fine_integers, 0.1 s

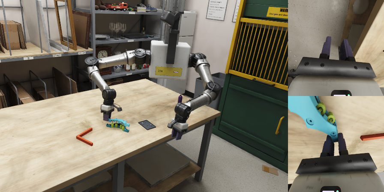R 434 -433 56, 16 -6 -99, 91 -37 17, 15. L 644 19 81, 9 -11 -99, -80 -59 -1, 27. Base. Camera 1827 -230 834, -92 3 -39, 0 100 7
43445,-43283,5633,24840,16782,1506,1482,64357,1912,8085,27498,-13902,1950,2725,0,0,0

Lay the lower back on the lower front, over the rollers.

43421,-43405,5529,24841,16780,1514,26,64383,1900,8121,27498,-13901,1952,2725,-3,-1,0
